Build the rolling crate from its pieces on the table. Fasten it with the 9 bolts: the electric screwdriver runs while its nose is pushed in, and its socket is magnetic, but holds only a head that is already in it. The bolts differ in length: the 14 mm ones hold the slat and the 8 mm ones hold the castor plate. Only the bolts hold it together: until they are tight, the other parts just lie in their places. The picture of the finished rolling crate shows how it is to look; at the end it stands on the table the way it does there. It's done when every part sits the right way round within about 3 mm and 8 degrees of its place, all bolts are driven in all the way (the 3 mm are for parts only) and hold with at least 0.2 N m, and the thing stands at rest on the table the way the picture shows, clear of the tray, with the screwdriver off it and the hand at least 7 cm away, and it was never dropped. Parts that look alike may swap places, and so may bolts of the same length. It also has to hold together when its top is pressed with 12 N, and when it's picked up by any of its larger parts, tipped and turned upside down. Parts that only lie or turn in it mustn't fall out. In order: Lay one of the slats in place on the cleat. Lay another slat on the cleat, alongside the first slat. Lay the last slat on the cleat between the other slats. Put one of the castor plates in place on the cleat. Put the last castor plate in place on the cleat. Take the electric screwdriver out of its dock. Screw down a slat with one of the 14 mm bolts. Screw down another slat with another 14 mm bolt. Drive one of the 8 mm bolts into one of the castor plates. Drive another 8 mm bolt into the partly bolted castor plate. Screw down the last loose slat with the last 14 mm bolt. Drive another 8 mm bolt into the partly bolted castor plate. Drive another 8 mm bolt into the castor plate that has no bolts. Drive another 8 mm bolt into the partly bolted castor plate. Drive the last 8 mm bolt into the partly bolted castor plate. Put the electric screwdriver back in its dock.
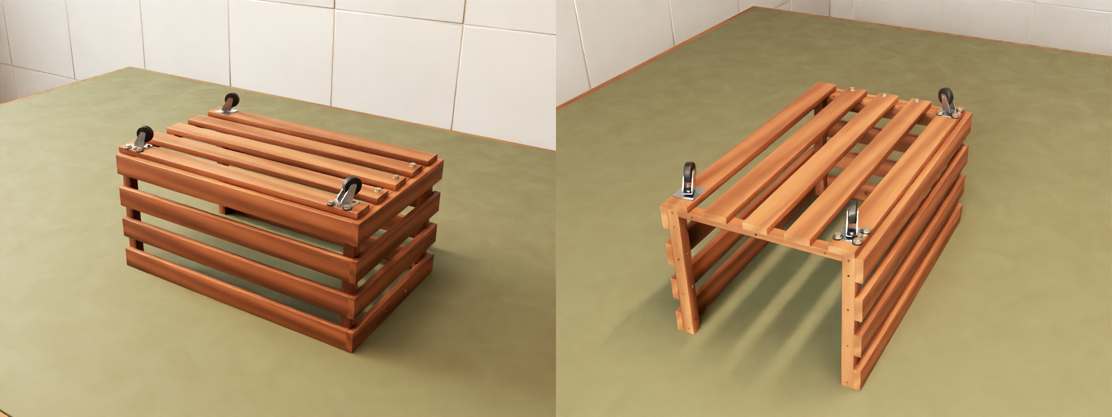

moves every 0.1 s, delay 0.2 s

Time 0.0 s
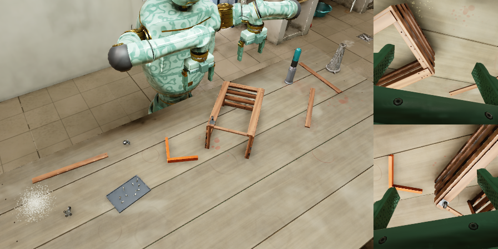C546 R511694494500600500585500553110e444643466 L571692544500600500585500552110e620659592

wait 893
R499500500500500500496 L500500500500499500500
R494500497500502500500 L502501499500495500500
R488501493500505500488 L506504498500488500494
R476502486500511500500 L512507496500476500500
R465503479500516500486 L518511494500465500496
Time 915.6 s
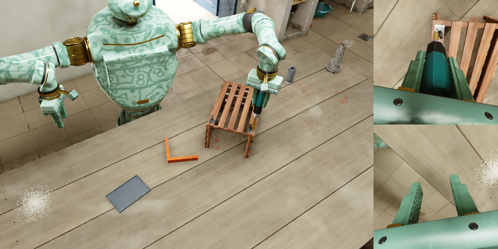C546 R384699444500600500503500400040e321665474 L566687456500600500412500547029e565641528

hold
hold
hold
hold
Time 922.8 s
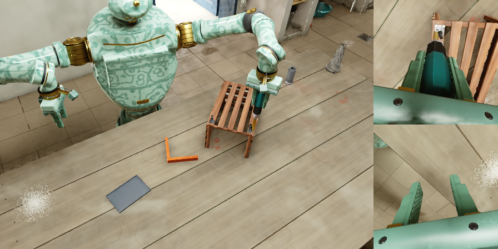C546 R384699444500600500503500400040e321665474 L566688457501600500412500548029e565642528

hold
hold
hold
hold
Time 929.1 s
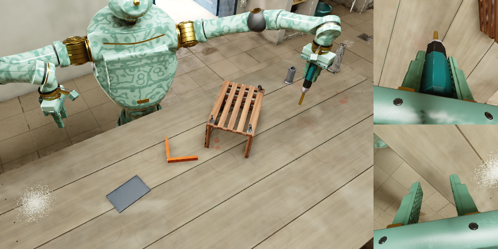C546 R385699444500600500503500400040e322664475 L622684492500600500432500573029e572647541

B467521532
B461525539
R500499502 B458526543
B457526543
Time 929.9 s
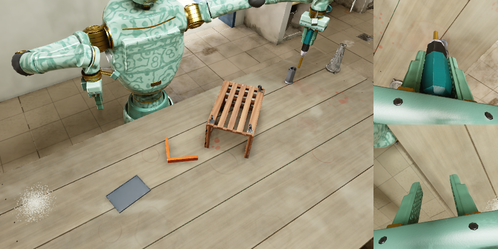C546 R416699470500600500523500403040e347664486 L639684565500600500418500558029e580647599

B488507512
hold
hold
hold
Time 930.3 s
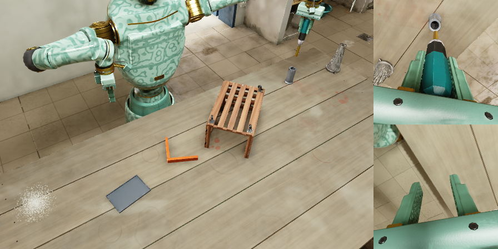C546 R424699478500600500528500404040e355664491 L641684585500600500415500553029e580647619

hold
hold
hold
hold
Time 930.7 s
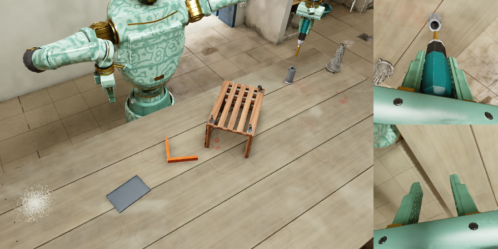C546 R424699478500600500528500404040e355664492 L641684585500600501415500553029e580647620

hold
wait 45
L500501501
L500506501
L500513502
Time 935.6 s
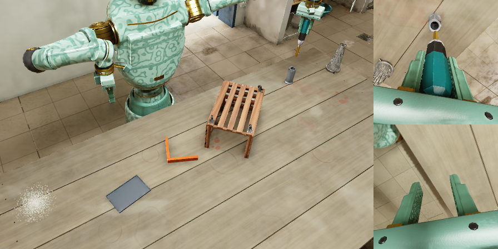C546 R424699478500600500528500404040e355664492 L641684585500600501415500553029e580647619

L501520503
L500522502
L500521501
L500515500
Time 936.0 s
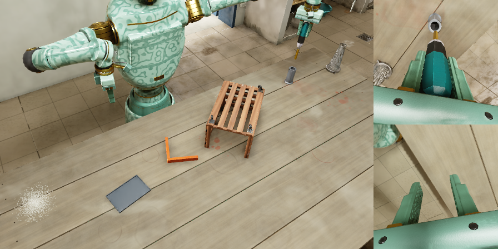C546 R424699478500600500528500404040e355664492 L642690585500600501415500553029e581650622

L500509500
L499504500
hold
hold
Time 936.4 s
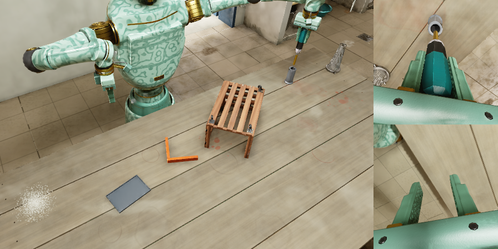C546 R424699478500600500528500404040e355664492 L642697585500600501415500553029e582654624

L499498500500499500500
hold
hold
L500498501
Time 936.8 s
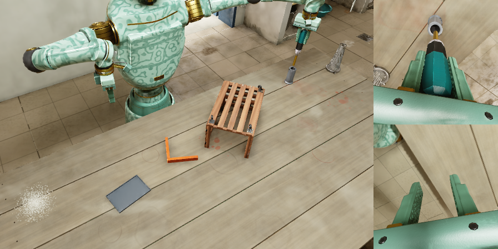C546 R424699478500600500528500404040e355664492 L642698585500600501415500553029e582654624

hold
hold
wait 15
L499500500
L499504498
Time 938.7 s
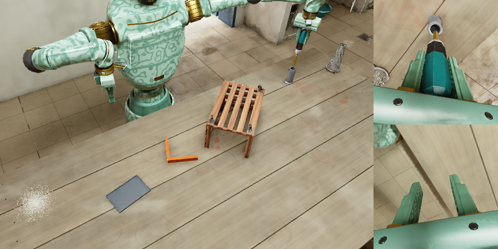C546 R424699478500600500528500404040e355664492 L642698585500600501415500553029e582654624

L499511497
L500520498
L501527500
L499531501
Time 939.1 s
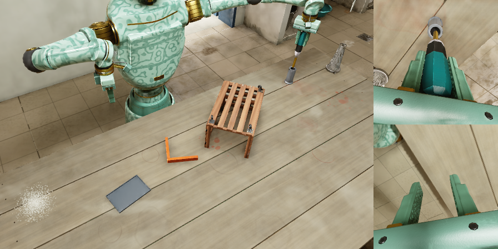C546 R424699478500600500528500404040e355664492 L642702584500600501415500553029e582655624

L498531501
L498527501
L499522501
L500516500
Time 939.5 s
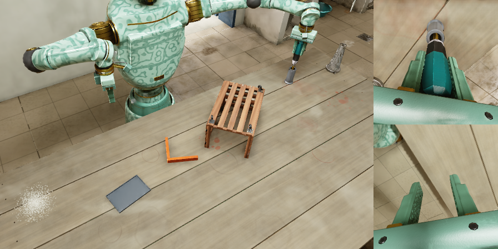C546 R424699478500600500528500404040e355664492 L642715584500600501415499553029e583661626

L500511501
L500508500
L500506500
hold
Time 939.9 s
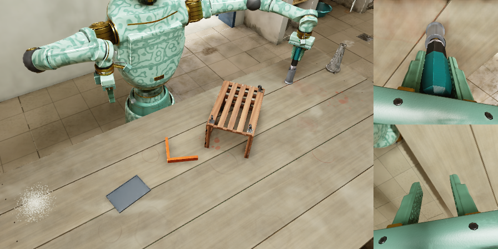C546 R424699478500600500528500404040e355664492 L642722584500600501415500553029e583664627

hold
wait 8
L499499500499500500519
hold
L500500501500500500500
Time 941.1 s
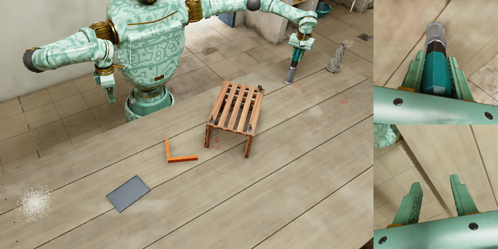C546 R424699478500600500528500404040e355664492 L642724584500600501415499553029e583665626

hold
hold
L500495500
L500489501
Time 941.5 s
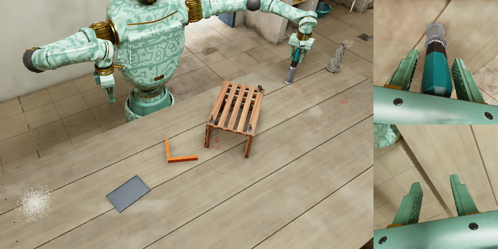C546 R424699478500600500528500404040e355664492 L642724584500600501415500553048e583665627

L500477501
L500464501
L500455500
L499453501
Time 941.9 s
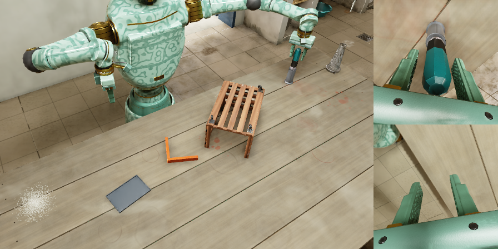C546 R424699478500600500528500404040e355664492 L642719584500600500415500553048e583663627

L497457504
L495464508
L494474508
L495484505
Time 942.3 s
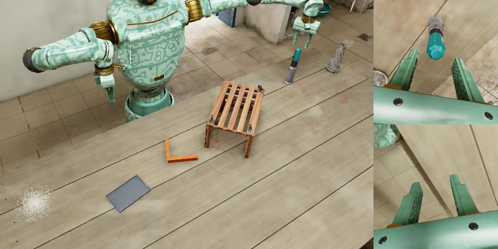C546 R424699478500600500528500404040e355664492 L642700585500600500415500553048e582656625

L497493502
hold
L499499501
hold
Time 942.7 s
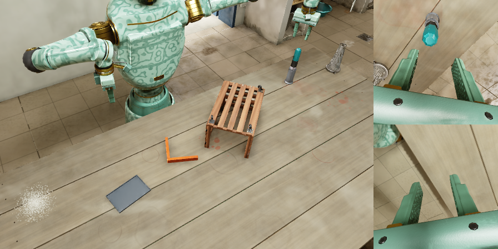C546 R424699478500600500528500404040e355664492 L640693587500600500415500553048e581652627

hold
hold
hold
hold
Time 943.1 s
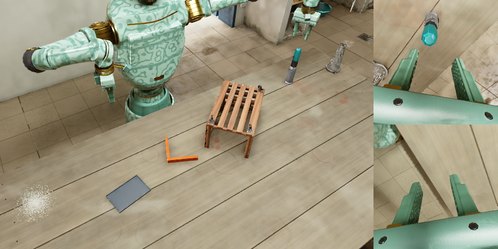C546 R424699478500600500528500404040e355664492 L640692587500600501415500553048e581652627

hold
hold
hold
hold
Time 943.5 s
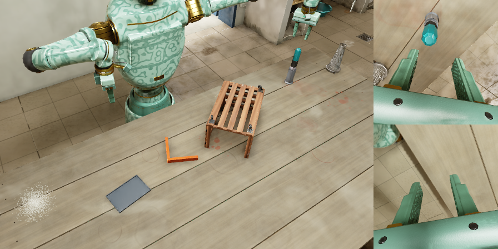C546 R424699478500600500528500404040e355664492 L640692587500600501415500553048e581652627

done
